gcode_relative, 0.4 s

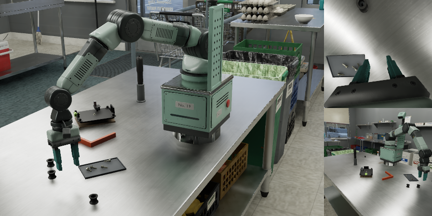R 228 538 67, -10 5 -99, 49 87 0, 48. Camera -629 1469 713, 44 -83 -35, -88 -47 -2

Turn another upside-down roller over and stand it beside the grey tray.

G91 G1 X-47.5 Y20.7 Z4.8 A7.7 B14.1 C3.4 S48.1
